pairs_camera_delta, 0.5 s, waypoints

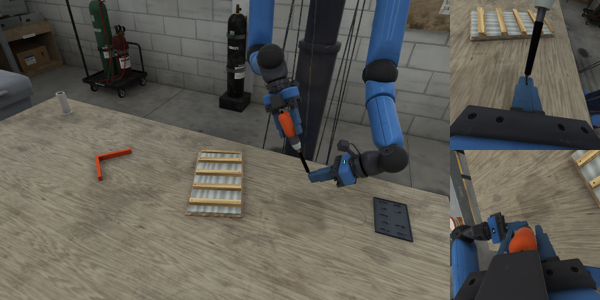R 193 -54 851, 28 96 8, -79 18 58, 39. L 276 83 901, -73 27 62, 43 -53 73, 2. Base. Camera 665, 1 -82 -58

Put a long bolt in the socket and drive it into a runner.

R: position x=+5 y=+8 z=+4 rotation rx=-0.1 ry=+0.1 rz=+0.0 grip=-38 | L: position x=+0 y=+0 z=+0 grip=-2 | base forward=+0 left=+0 turn_left=+0.0
